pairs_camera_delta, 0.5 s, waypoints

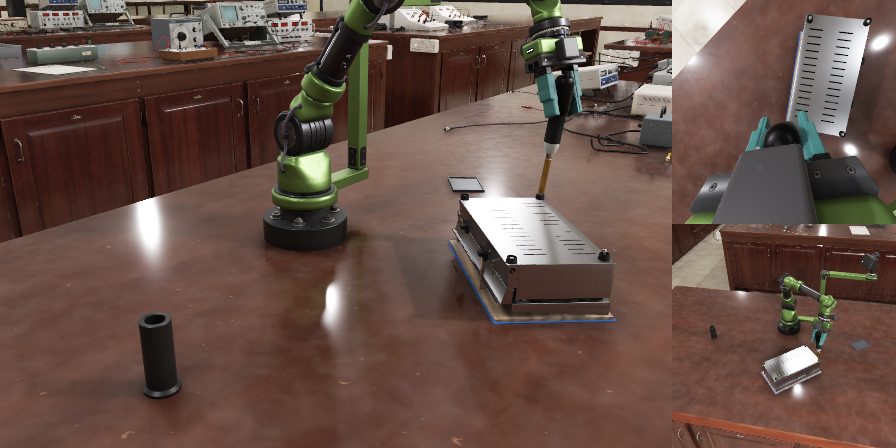R 403 -205 1123, 17 99 0, -93 16 -34, 39. Camera 479, 0 -94 -35

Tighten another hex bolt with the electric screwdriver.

position x=+0 y=+3 z=+1 rotation rx=+0.1 ry=+0.0 rz=+0.0 grip=-10
